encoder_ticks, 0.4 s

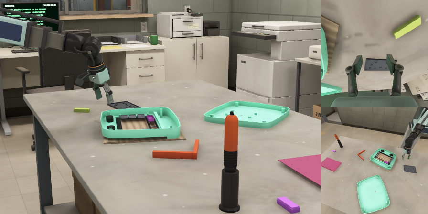R joints 23 77 46 46 17 -69 -49, 600 -168 63, 25 20 -95, -36 93 10, 64. Torso joints 675. Base. Camera 70 -1980 473, 38 89 -23, 92 -40 -1
2310,2921,46,46,2238,1266,1495,64,675,0,0,2048

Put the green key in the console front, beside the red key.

2363,2861,16,16,2415,1264,1072,79,675,0,0,2048
